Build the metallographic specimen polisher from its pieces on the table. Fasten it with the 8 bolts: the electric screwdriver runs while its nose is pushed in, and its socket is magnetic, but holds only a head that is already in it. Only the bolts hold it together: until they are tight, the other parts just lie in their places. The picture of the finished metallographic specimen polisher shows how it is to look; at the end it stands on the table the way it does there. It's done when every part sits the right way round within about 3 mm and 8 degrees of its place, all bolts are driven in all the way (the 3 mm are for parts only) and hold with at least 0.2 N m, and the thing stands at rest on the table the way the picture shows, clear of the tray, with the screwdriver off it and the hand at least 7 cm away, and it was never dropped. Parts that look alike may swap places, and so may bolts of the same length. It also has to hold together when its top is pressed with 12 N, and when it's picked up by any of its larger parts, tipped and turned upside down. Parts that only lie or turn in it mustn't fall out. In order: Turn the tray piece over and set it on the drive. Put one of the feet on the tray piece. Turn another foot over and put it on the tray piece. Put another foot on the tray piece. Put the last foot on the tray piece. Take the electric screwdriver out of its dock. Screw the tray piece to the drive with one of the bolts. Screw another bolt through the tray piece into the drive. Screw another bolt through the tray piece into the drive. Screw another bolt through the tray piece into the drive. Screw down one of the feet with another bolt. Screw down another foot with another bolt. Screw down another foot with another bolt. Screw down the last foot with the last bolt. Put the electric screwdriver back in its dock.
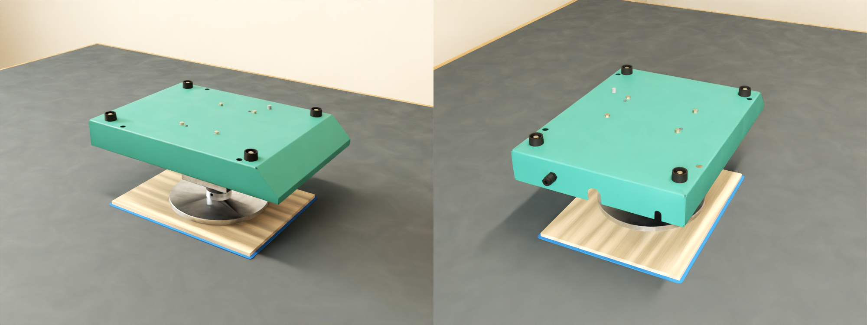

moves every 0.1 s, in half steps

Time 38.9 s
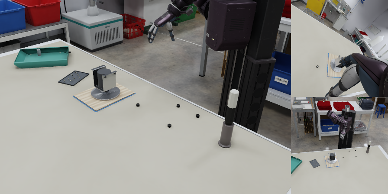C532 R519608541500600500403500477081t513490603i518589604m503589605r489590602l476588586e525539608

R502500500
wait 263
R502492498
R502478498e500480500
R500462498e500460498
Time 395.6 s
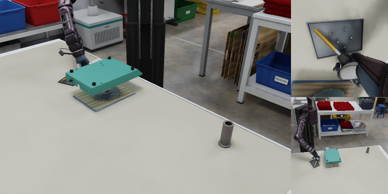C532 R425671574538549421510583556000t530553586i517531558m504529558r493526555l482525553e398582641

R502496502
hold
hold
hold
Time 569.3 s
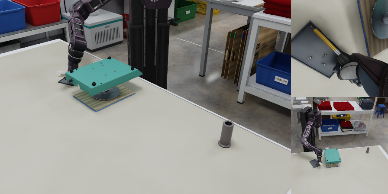C532 R398672573419557516546577456000t529553586i517531558m505530558r493526554l482525553e412603635

R506470499500500498500e486472495
R516454501501492488500l499510486
R532444503502480474500
R547438504499470462500
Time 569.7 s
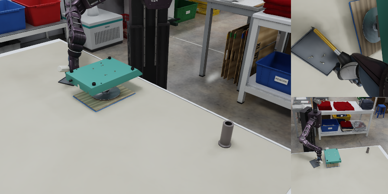C532 R401664573424564510555573460000t529553586i517531558m505530558r493526554l482525553e407594636

R558440501496464456500r498511489
R566442498490460455500
R566444498486458455500
R564442500480458458500
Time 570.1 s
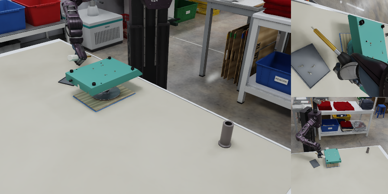C532 R413654573444582490581552474000t529553586i517531558m505530558r492526554l482525553e404587643

R562442500474458460500
R564442498471458465500
R564440498465460467500
R564440496461462469500
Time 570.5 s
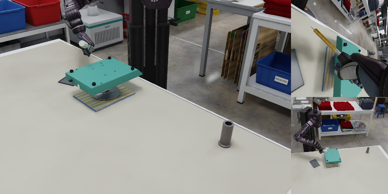C532 R429640571479587456598522497000t529553586i517531558m505530558r492526554l482525553e405594653

R564438496457464472500
R560436497453468474500
R558436499450470476500
R556436501446472481500
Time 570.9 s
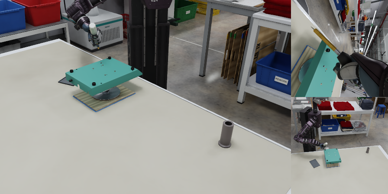C532 R441628570505572430599507515000t529553586i517531558m505530558r492526554l482525553e411605660

R555438503444476485500
R553440503443480487500e540550518
R551444503443484491500r499511490
R545456506447488495500e555558509
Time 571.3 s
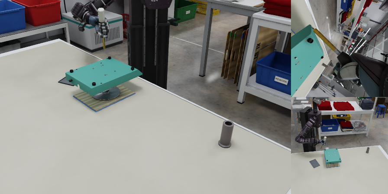C532 R452614569524536410596507529000t529553586i517531558m505530558r492526554l482525553e419615664

R539476507453492496500
R526498504468496497500
R512518501486498499500
R502522502
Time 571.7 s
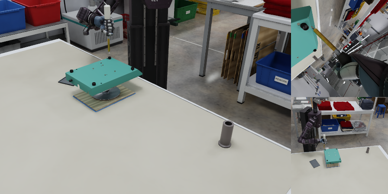C532 R459611570529507405594514530000t529553586i517531558m505530558r492526555l482525553e430625666

hold
R502502500l498509486
hold
hold
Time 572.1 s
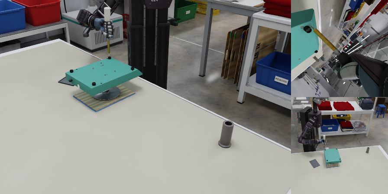C532 R459612570529507405594514530000t529553586i517531558m505530558r492526555l481525553e430625666

R502498500502500502500
hold
hold
Rl500510486
Rr499511489
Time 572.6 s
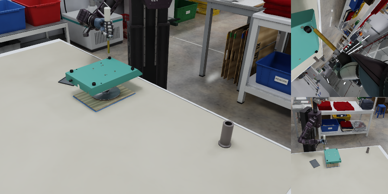C532 R459612570529508405594514530000t529553586i517531558m505530558r492526555l482525553e430625666

hold
hold
hold
hold
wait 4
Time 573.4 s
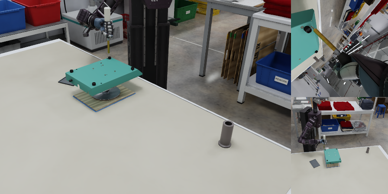C532 R459612570529508405594514530000t529553586i517531558m505530558r493526555l482525553e430625666

hold
hold
hold
hold
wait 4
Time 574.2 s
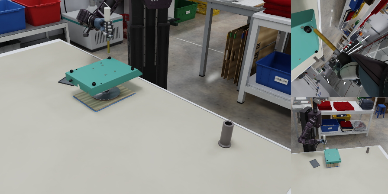C532 R459612570529508405594514530000t529553586i517531558m505530558r493526555l482525553e430625666

hold
hold
hold
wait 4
R504500498
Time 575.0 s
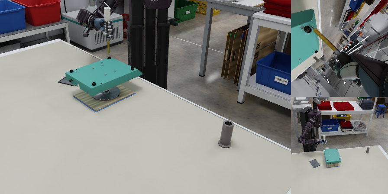C532 R459612570529508405594514530000t529553586i517531558m505530558r493526555l482525553e430625666

R507500491
R509500487
R509498485
R505500488
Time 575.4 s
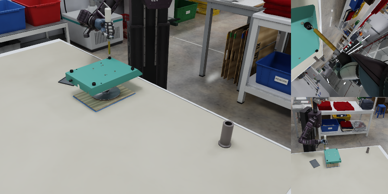C532 R460612567529508405594514530000t529553586i517531558m505530558r493526555l482525553e430625664

R505502491
R504502496
R502502500
R502504500
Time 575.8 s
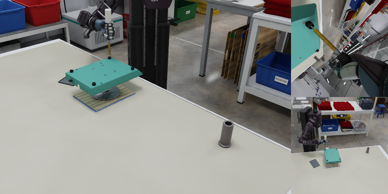C532 R460613567529508405594514530000t529553586i517531558m505530558r493526555l482525553e430626663

R502504500
hold
R502500500
R504502500
hold
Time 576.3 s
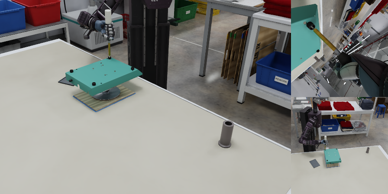C532 R461614567529508405594514530000t529553586i517531558m505530558r493526555l482525553e430626663

R504500500
R504502500
hold
R504504500r498511489
hold
R502502500
hold
R502504500
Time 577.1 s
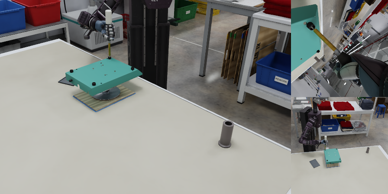C532 R461614566529509405594515530000t529553586i517531558m505530558r492526555l482525553e430626662

hold
hold
hold
Rr499511490
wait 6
R502504500
R500504500
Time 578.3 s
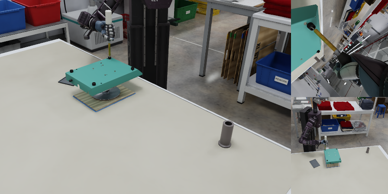C532 R461615566529509405594515530000t529553586i517531558m505530558r492526555l482525553e430626662

hold
R500504500
Rr499511489
hold
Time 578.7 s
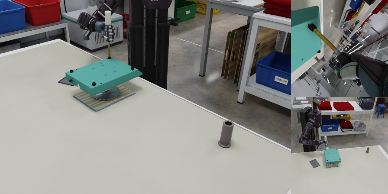C532 R460615566529508405594514530000t529553586i517531558m505530558r492526555l482525553e430626663

R506500499
R506502501
R502504502
R500506504
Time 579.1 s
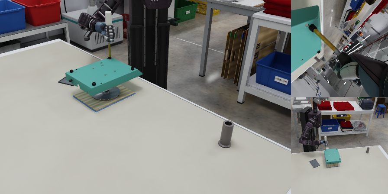C532 R461616567529508405594514530000t529553586i517531558m505530558r492526555l482525553e431627663

R500506502
R498504500l499510487
R500504498
R500504496
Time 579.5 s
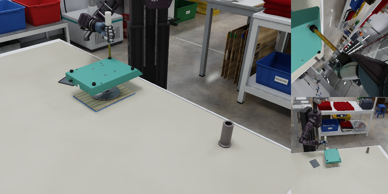C532 R460616567529508405594514530000t529553586i517531558m505530558r492526555l482525553e431627663

R502504496
R504504498
hold
R506504501
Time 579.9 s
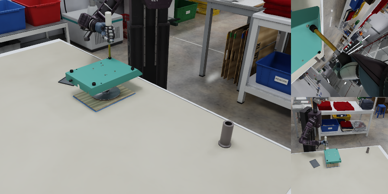C532 R461616566529509405594514530000t529553586i517531558m505530558r492526555l482525553e431627663

R504504504
R502504504l499509486
R500504502
R500504500
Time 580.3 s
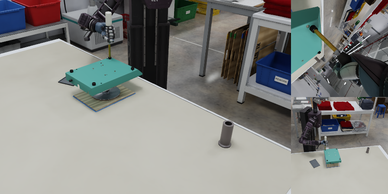C532 R461617567529508405594515530000t529553586i517531558m505530558r492526555l482525553e431627663

R500504498
hold
Rl500510486
hold
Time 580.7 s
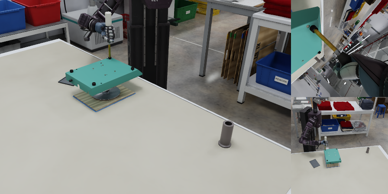C532 R460617566529509405594514530000t529553586i517531558m505530558r492526555l482525553e431627663

Re545532484
hold
hold
Rl499509486
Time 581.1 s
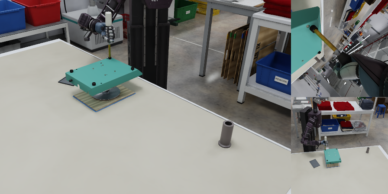C532 R461617566529509405594514530000t529553586i517531558m505530558r492526555l482525553e436631661

R500506500
hold
hold
hold
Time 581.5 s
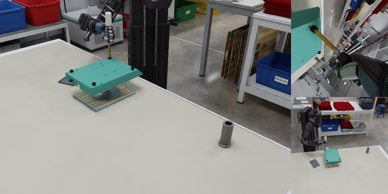C532 R461617567529508405594514530000t529553586i517531558m505530558r492526555l482525553e437631661

hold
hold
hold
hold
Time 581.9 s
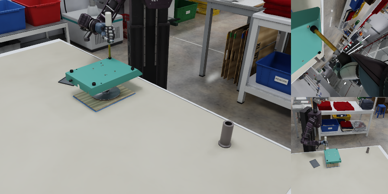C532 R460617567529509405594514530000t529553586i517531558m505530558r492526555l482525553e437631661

R502506500l500509485
hold
hold
hold
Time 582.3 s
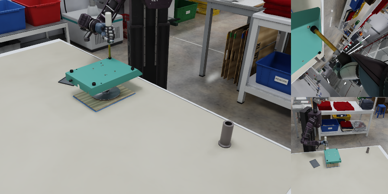C532 R461617567529509405594514530000t529553586i517531558m505530558r492526555l482525552e437631661

hold
hold
hold
hold
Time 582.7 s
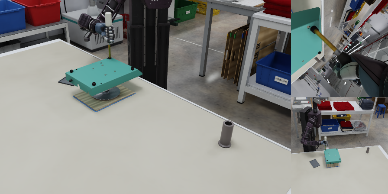C532 R461617567529509405594514530000t529553586i517531558m505530558r492526555l482525552e437631661

hold
hold
hold
hold
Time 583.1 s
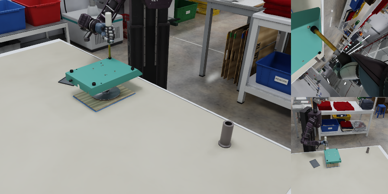C532 R461617567529509405594514530000t529553586i517531558m505530558r492526555l482525552e437631661

R502506500
hold
hold
hold
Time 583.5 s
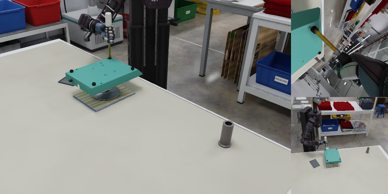C532 R461617567529509405594514530000t529553586i517531558m505530558r492526555l482525552e437631661

hold
hold
hold
R502506500
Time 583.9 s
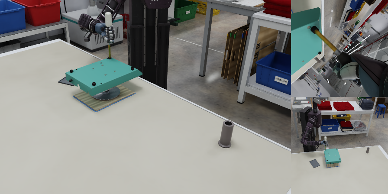C532 R461617567529509405594514530000t529553586i517531558m505530558r492526555l482525552e437631661

Rl500510486
Rl499510486
hold
hold
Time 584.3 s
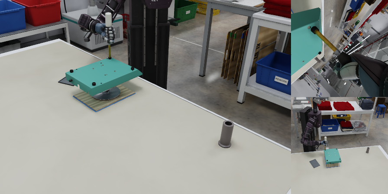C532 R461617567529509405594514530000t529553586i517531558m505530558r492526555l482525552e437631661

Rl500510486
R502506500l499510486
Rl500510486
Rl499509486
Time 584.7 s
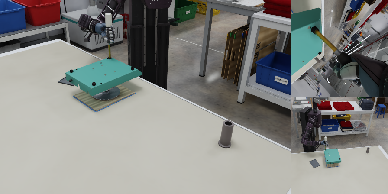C532 R461618567529509405594514530000t529553586i517531558m505530558r492526555l482525553e437631661

hold
hold
Rl500510486
hold
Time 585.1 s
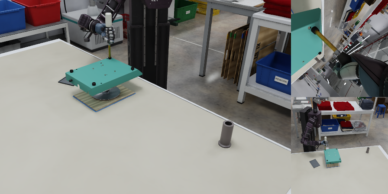C532 R461618567530509405594514531000t529553586i517531558m504530558r492526555l482525553e437631661

hold
Re522514494
hold
R502498500
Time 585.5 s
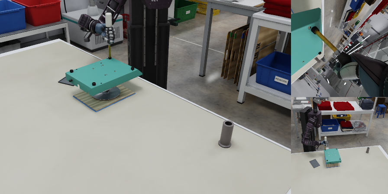C532 R461618567530509405594515531000t529553586i517531558m505530558r492526555l482525553e439632660

R500488500e486492503
R500484500l499509486e476486504
R502478500i501507489r499511489e476484502
R502484502
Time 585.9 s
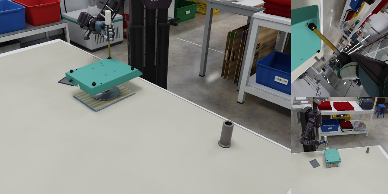C532 R460615566529508405594514530000t529553586i517531558m505530558r492526555l482525553e435630661

hold
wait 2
Rl499509485
hold
hold
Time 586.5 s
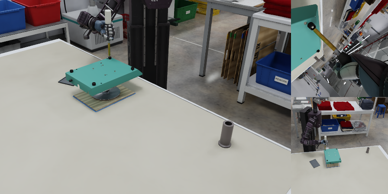C532 R460614567529508405594514530000t529553586i517531558m505530558r493526555l482525553e435630661

hold
hold
hold
hold
Rl500510485
hold
hold
hold
Ri500507490
hold
hold
hold
hold
hold
Rl499510486
hold
Ri501507490
hold
hold
hold
hold
hold
hold
hold
hold
hold
hold
hold
hold
hold
Rr498511489
hold
hold
hold
hold
hold
Rr499511489
hold
hold
hold
hold
hold
Ri501507490
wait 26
Rr499511490
hold
hold
hold
Rm500509490
hold
hold
Rr499511489
hold
hold
hold
hold
hold
hold
hold
hold
hold
hold
hold
hold
hold
hold
hold
hold
hold
hold
Rm499510490
hold
hold
hold
hold
Rr498511489
hold
Rm500510490
hold
hold
hold
hold
hold
hold
hold
hold
hold
Rr499511490
hold
hold
hold
hold
Rm500510491r499511489
hold
hold
hold
hold
hold
hold
hold
hold
Ri500508490
hold
hold
hold
Rm500509490
hold
Ri501507490
hold
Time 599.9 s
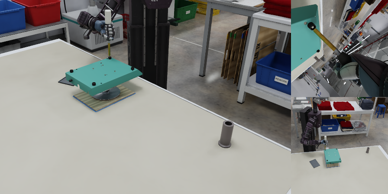C532 R460614567529508405594514530000t529553586i517531558m504530558r492526555l482525553e435630661

hold
hold
hold
hold
hold
hold
hold
hold
Ri501507490
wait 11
Rm499510490
hold
hold
hold
hold
hold
hold
hold
Rm500510490
hold
hold
hold
hold
hold
hold
hold
Rr498511489
hold
R497488494504502500500l499510487
R491476487510506497500
R473482472520516496500
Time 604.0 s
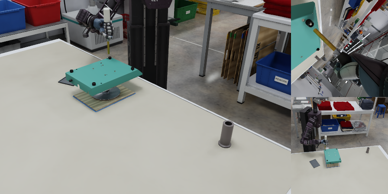C532 R458611564526512404595512528000t529553586i517531558m504530558r492526555l482525553e433629659

R456498460532524495500r499511489l499509486
R444518453542528496500
R438536453546530498500
R434550460549528504500
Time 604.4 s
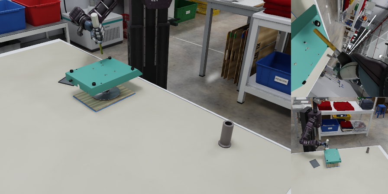C532 R445618555508540409599503510000t529553586i517531558m504530558r492526555l481525553e425622653

R435558470549526510500
R436562484546524520500m500510490
R438566498543522526500
R437566512539520533500
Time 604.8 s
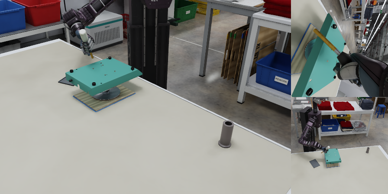C532 R432631552489564424599514498000t529553586i517531558m505530558r492526555l481525553e417613647

R438564522536518539500
R439562532530516545500
R441560539527516550500r499511489
R442560545521518554500l500509486
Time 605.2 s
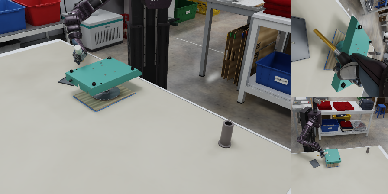C532 R415647560454570446586550492000t529553586i517531558m505530558r492526555l481525553e412607648

R444556549517518555500
R448558551515518555500
R451562553513518553500l500509485
R462562546508514545500
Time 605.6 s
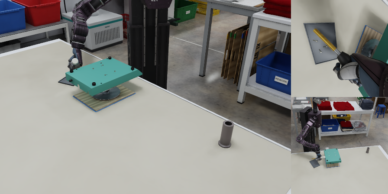C532 R403659571424551460560579488000t529553586i517531558m505530558r492526555l482525553e413608652

R473560535505512534500
R488550519504508520500
R499536508
R504520502
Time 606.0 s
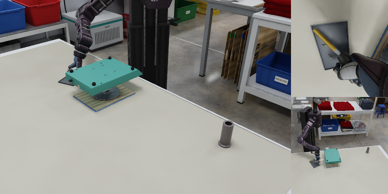C532 R399668574416542465548587487000t529553586i517531558m505530558r492526554l482525552e416613653

hold
hold
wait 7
R502502502498500498500
R500506504
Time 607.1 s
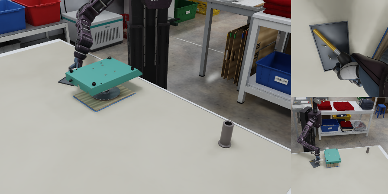C532 R400670574417542464549586487000t529553586i517531558m505530558r492526554l482525552e417613653

R499506508
R499502510i501507489
R499500512
R497498512e501502514
